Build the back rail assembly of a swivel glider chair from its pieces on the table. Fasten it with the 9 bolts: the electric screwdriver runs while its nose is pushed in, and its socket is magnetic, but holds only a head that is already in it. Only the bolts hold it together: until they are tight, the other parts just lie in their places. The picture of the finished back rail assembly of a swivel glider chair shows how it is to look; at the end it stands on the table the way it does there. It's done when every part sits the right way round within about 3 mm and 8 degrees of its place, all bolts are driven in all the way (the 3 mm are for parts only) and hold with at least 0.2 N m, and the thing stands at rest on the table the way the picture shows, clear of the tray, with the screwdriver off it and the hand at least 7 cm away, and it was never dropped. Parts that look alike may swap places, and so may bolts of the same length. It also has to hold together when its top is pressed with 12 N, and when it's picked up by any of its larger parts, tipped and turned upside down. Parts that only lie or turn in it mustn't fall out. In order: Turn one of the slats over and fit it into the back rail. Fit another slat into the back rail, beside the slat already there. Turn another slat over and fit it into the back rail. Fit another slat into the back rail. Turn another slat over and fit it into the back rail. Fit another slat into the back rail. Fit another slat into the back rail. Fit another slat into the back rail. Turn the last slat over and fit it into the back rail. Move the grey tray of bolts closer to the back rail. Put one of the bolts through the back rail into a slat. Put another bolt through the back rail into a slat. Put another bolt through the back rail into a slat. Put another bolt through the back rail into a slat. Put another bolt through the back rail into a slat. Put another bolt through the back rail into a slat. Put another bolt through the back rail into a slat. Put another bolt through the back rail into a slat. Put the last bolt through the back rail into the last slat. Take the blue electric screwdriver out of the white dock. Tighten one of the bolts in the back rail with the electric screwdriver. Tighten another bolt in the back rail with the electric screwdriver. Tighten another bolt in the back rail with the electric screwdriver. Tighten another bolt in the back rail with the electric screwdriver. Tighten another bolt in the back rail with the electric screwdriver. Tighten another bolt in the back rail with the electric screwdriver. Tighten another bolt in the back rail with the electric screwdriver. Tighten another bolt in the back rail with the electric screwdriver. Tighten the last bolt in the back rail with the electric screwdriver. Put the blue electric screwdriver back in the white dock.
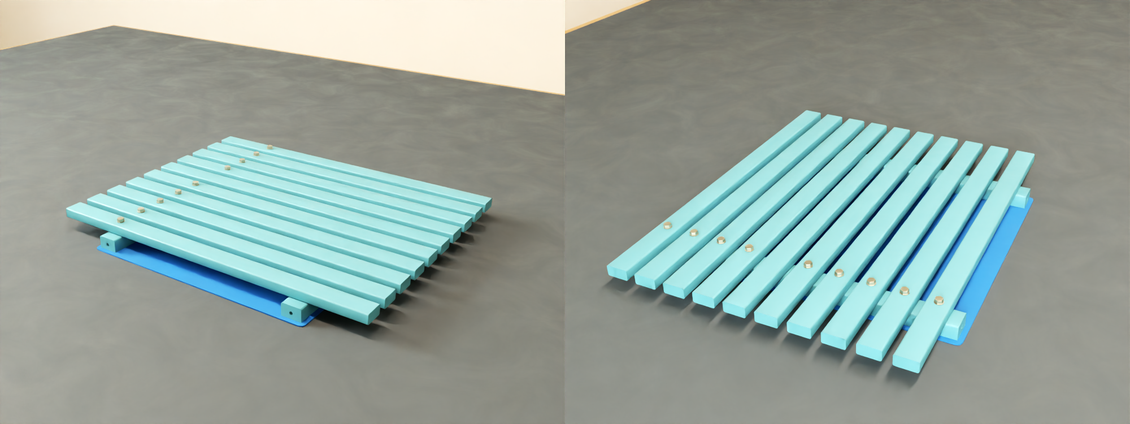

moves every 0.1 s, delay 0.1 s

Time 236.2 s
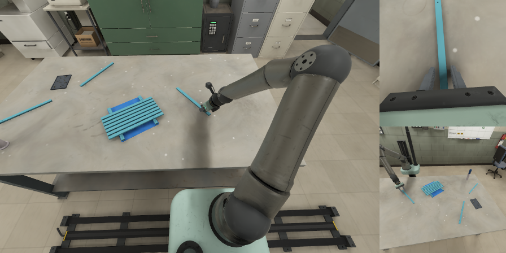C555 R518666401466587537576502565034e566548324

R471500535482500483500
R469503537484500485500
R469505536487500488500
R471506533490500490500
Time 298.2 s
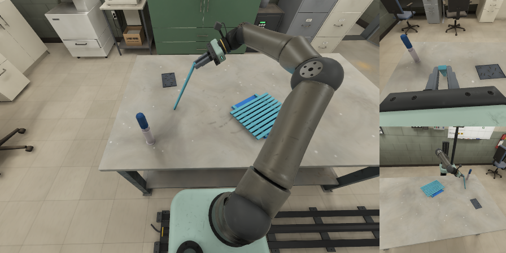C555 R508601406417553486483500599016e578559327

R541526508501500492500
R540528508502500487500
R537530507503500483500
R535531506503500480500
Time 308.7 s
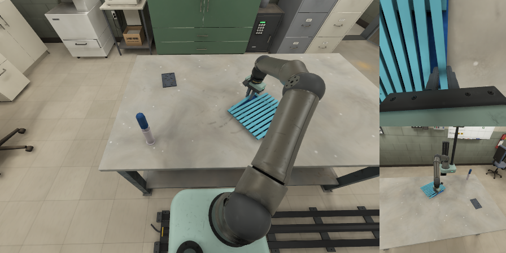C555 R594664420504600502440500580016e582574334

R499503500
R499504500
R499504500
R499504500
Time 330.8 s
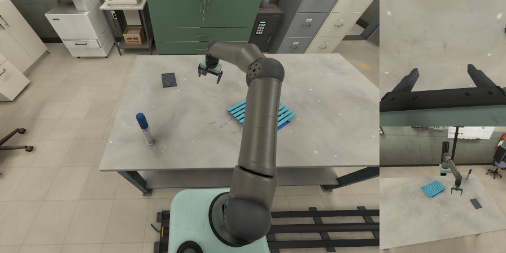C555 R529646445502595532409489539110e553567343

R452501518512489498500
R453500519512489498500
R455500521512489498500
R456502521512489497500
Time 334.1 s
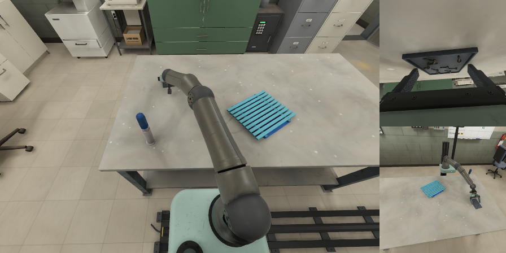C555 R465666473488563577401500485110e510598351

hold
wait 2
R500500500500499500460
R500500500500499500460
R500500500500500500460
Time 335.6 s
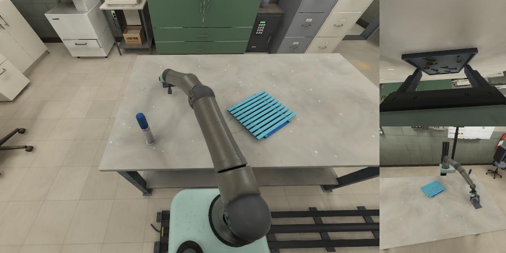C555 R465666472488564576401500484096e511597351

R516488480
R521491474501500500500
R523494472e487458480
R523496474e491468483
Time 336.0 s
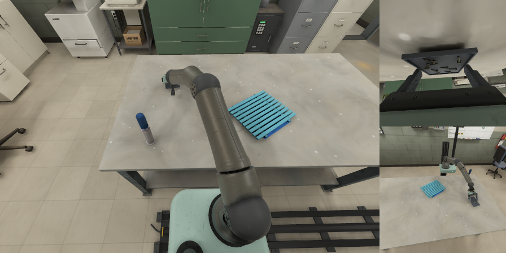C555 R472662464487563576401500484095e512580347

R522497477500501500500
R522497478
R524498474
R525497471
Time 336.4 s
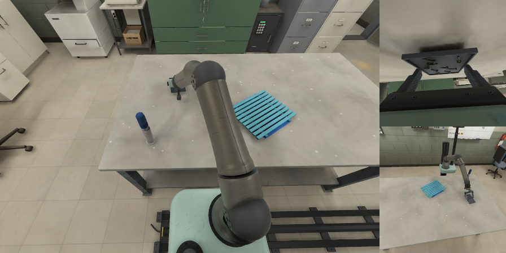C555 R481661453488564576401500484095e515568342

R526495470
R527496470
R528497470
R528497470
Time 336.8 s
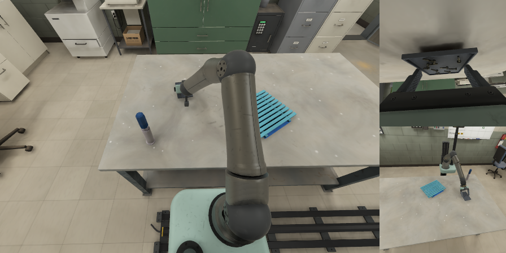C555 R493661440488564576401500484095e533559340

R527496470
R526498470
R526498470
R527498470
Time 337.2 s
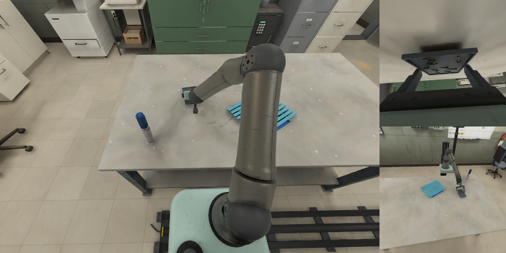C555 R505661426488564576401500484095e546554335

R528498470e531493489
R529499470e539497489
R528499470e543502486
R525499471e543505484
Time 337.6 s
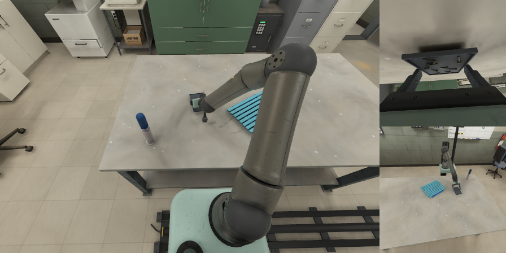C555 R517662412488564576401500484095e561551329

R522499475e541509485
R518501480e537511488
R513503486e528513493
R507504491
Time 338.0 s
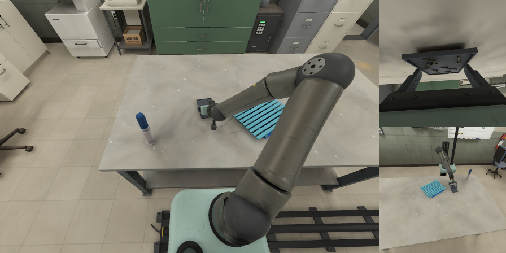C555 R527663401488564576401500484095e578554323

R503504496e512511500
R500503499
R500501500
hold
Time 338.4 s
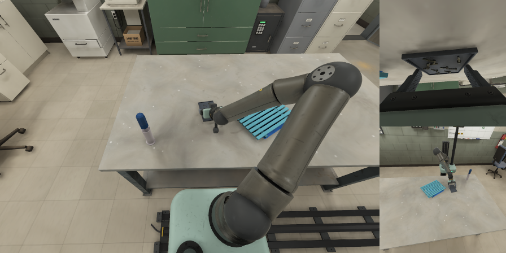C555 R529666399488564576401500485095e584558322

R500499499501500500500
hold
hold
hold
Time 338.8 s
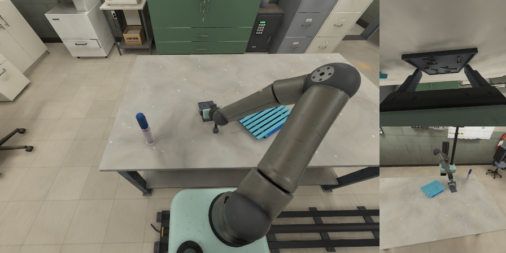C555 R528666399488563577401500484096e584559323

hold
R500500500500500500514
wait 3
R500499500
R500495500
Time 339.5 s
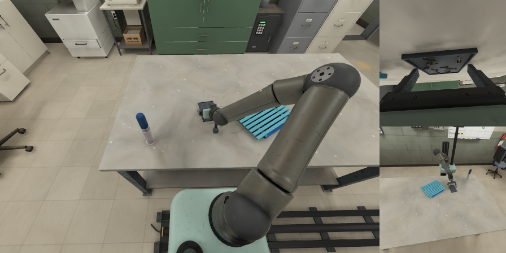C555 R528666399488563577401500484110e584559323

R501489500
R501484499
R501482500
R500486500
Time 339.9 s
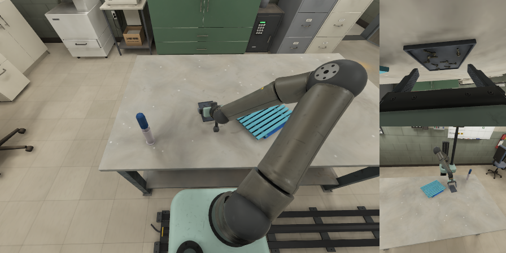C555 R529661399488563577401500484110e583555320

R500491501
hold
R500499500
hold
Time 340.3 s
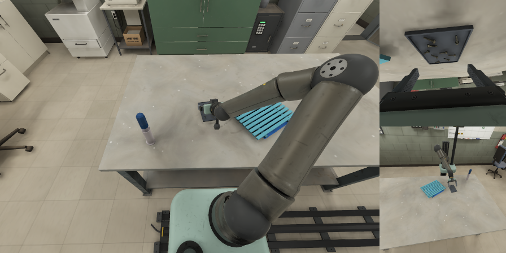C555 R529657399488563577401500484110e581551317

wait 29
R500499500
R500494500
R500489500499501500460
R500485501495506502460
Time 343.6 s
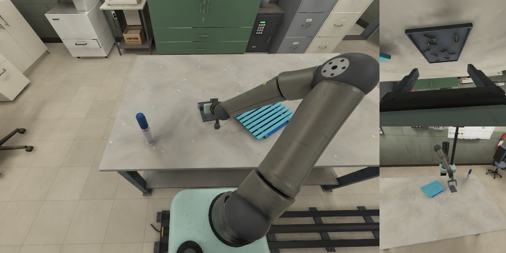C555 R529655399488563576401500485108e581550317

R499486502491511504460
R498493503487518505460e458477496
R497500504485523506460e447480502
R497502505486525505485
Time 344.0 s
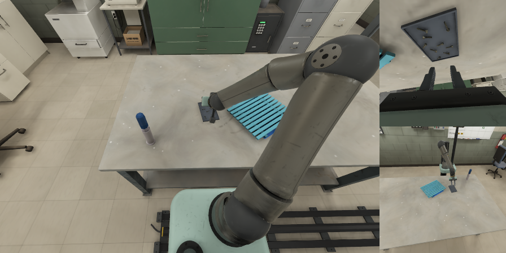C555 R528652400501576565401491511024e562538314

R497501504487525504500
R498503504488527503500
R498504504488530502500
R497505503488532500500
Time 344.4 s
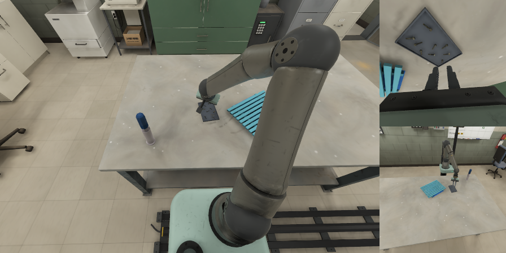C555 R528652402517585549411491546018e552537317

R497504503490532499500
R497504503492532496500
R498504503494533494500
R498504503496532492500
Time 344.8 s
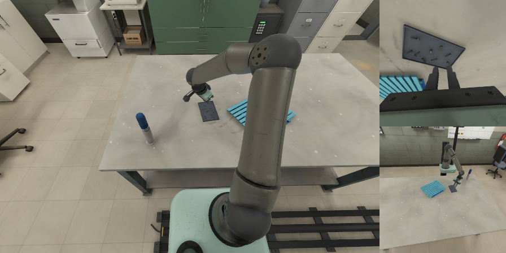C555 R526654403537590523444502583018e546546328

R499504503498531490500
R498504504499531488500
R497504504500531486500
R498504504502529483500
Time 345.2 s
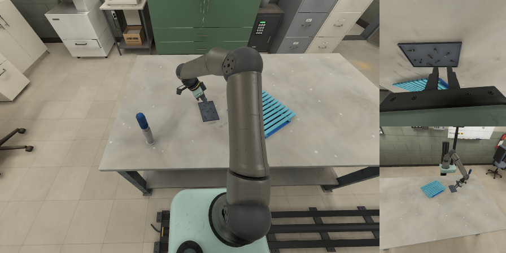C555 R525656404556583497490510599018e534558339

R498505504503527482500
R498508503504523483500
R499510502503518486500
R499510501502511491500
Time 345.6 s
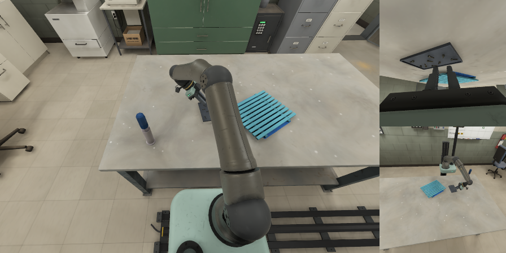C555 R524658405570568476530504595018e520575347

R500509501501505496500
R501505501
R501502501
hold
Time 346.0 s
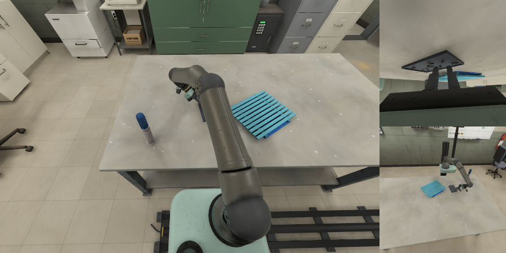C555 R523661405571564471537501593018e517584350

hold
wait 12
R500500500500500499495
R500502500
R500505500
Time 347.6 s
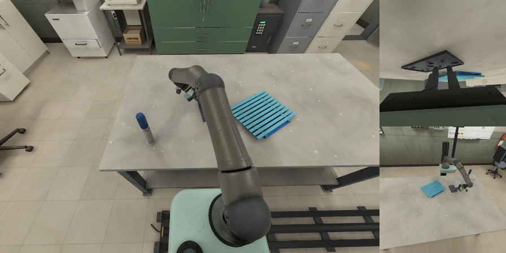C555 R523662405572563471537501593013e516584350

R500505500
R500505500
R500504500
R500504500e504502501
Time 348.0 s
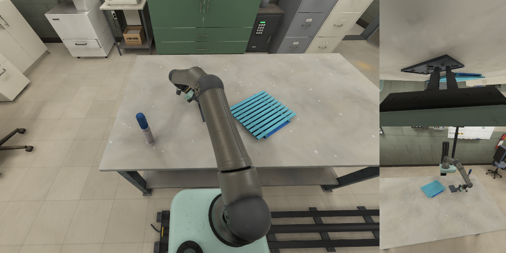C555 R524664405572563471537501593013e516585350

R500503500
R501502500
R500502500
R500502500
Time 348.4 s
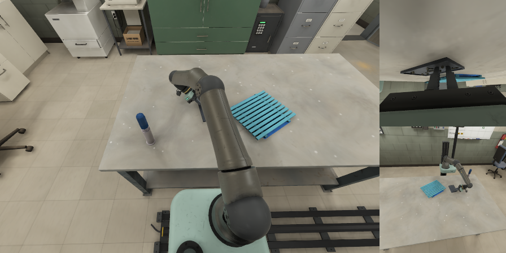C555 R524665405572563471537500593013e517587351

R500502500
R500502500
R500503500
R500500500
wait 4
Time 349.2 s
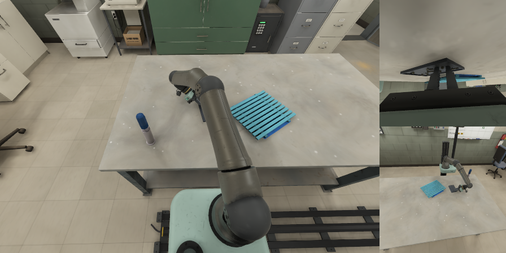C555 R524665406572563471537500593013e517587351

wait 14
R500500499500500500487
hold
hold
hold
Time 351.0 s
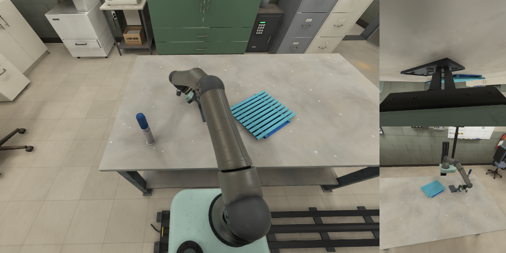C555 R524665405572563471537500593006e517587351

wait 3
R501496500
R502490500500500501500
R509484498501500504500
R518481496502499507500
R531481493502499511500
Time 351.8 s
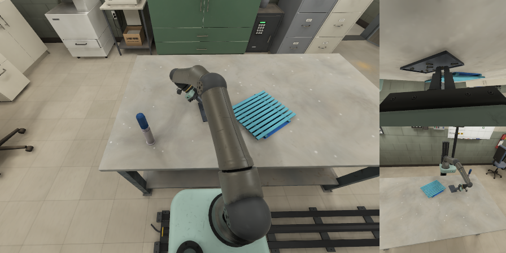C555 R526662405570565472537501593006e519582349

R541484491502499515500
R547487489503499517500
R547489489503499518500
R547490490503498517500
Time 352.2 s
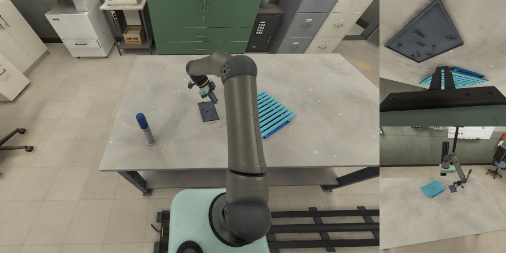C555 R542655401556579476534504594006e537563342

R548492491503498517500e550476474
R548493490504499517500
R549494489504499517500
R548494488504498517500
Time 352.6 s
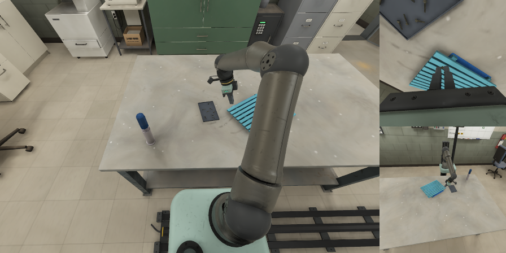C555 R563651397534592482530507595006e558552331

R549495488504498517500
R549496488504498517500
R548498488504498517500
R548500488504498517500e545511475
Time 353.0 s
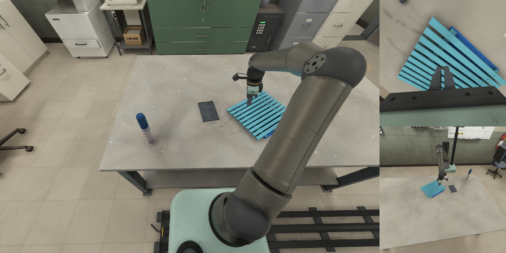C555 R584649391510599489525508596006e577548318

R548501489505498516500
R549502489505498516500
R549503489505498517500
R548505488505498517500
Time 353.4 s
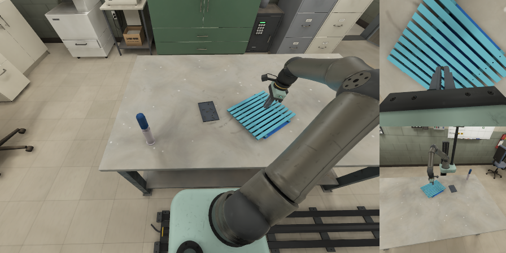C555 R606649386486599496520507598006e596555308

R547507488505498516500
R546508489505498516500
R545510489505499515500
R538513491505499513500
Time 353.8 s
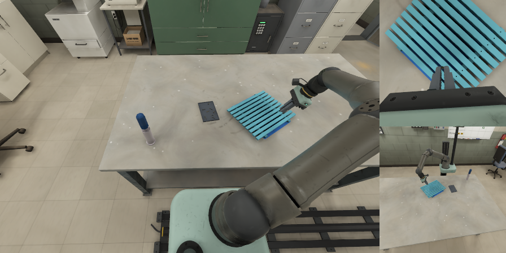C555 R627652381462592503516504599006e611571302

R528515494504499509500
R516514498502499505500
R506510499
R501505500
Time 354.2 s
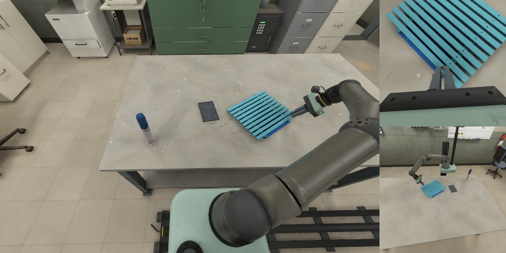C555 R639658378448585507514500599006e617587303

hold
hold
hold
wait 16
R500502500
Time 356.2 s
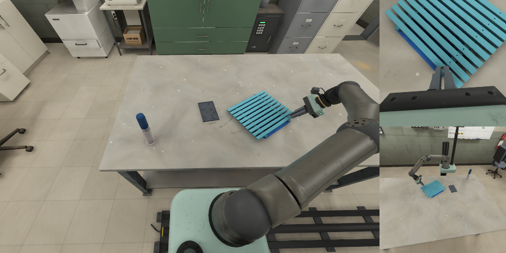C555 R640659378448585507514500599006e618588303

R501504500499500499500
R501505500
R500504501
R500503501
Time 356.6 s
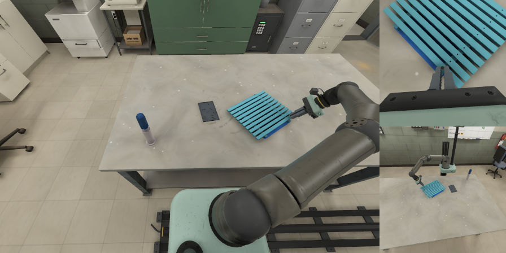C555 R640660378449586506514501599006e618589304

R500501502
R500501501
R499501500
hold
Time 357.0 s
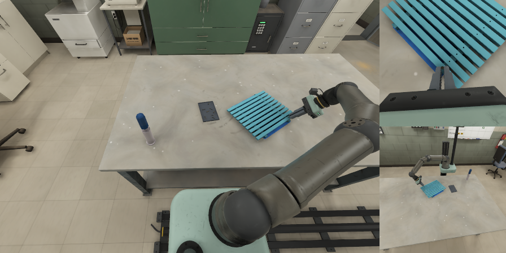C555 R640661378449586507514501599006e617589304

R499501501
R500501501
R500502500
hold
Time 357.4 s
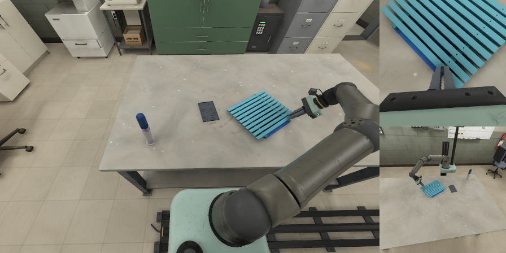C555 R640661378449586506514501599006e617589304

hold
R501500500
hold
hold
R500500500
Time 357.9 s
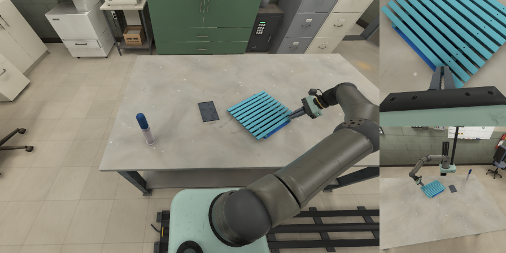C555 R640662378449586506514501599006e617590304

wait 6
R500500499
hold
hold
hold
hold
hold
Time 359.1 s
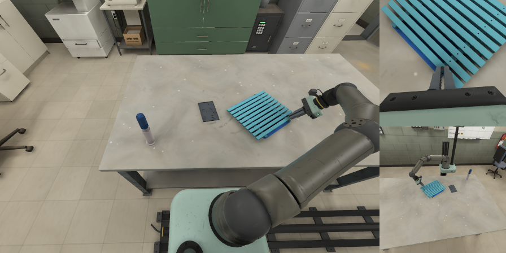C555 R640662378449586507514501599006e618589304

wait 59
R500500500500500500516
hold
hold
hold
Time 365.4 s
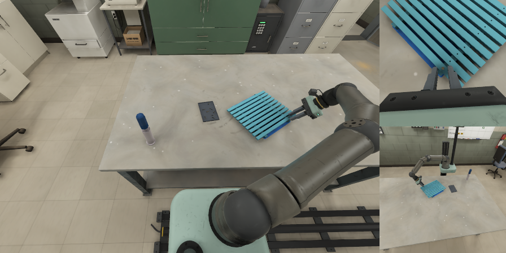C555 R640662378449586507514501599022e618589304

R501498500
R502494500
R499488500499501499496
R493483501498501497500
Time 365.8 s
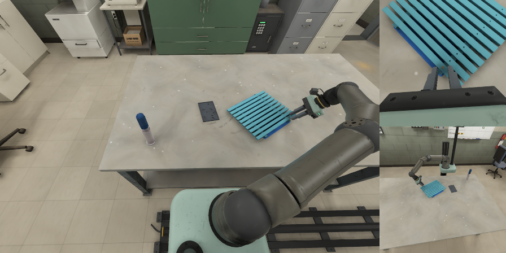C555 R640660378449586506514501599022e617589304

R483483503496502493500e492472495
R470485505493503489500
R460487507492503486500
R456489508491503485500
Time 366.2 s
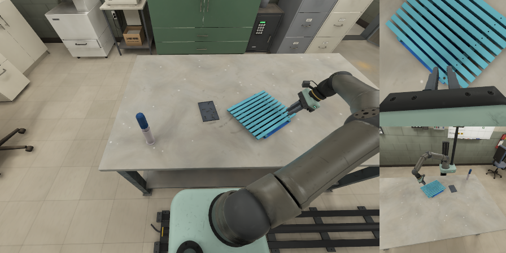C555 R630652380461592501518507598018e613577303

R455492508491504485500
R454493509492504484500
R454494509492504484500
R454496509493504485500
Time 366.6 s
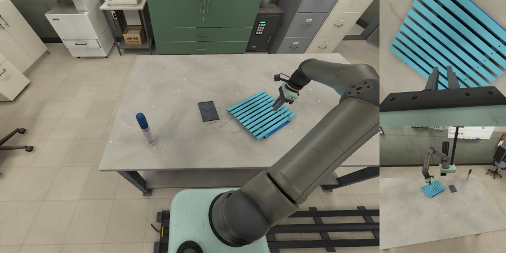C555 R610649384483598490526514595018e599559308

R454499510493504484500e464484521
R454500509493504484500
R454502509493504484500
R453502509493504484500
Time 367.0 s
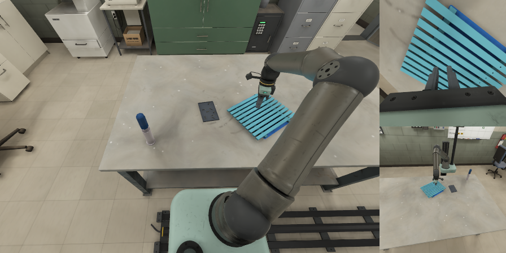C555 R590649388505598480536517592018e583552317

R453502509494504484500
R453503508494504483500
R453504508495504483500
R454505509495504483500
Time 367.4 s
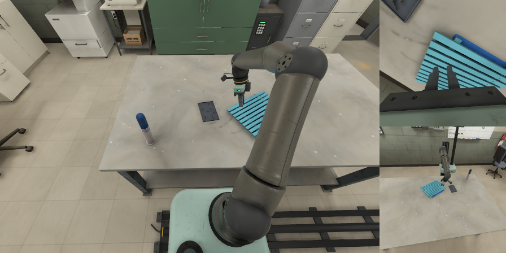C555 R569650392528591470546515588018e565553329

R456506509495504483500
R455508509495503483500e459528526
R454511509495503483500
R455514509496503483500
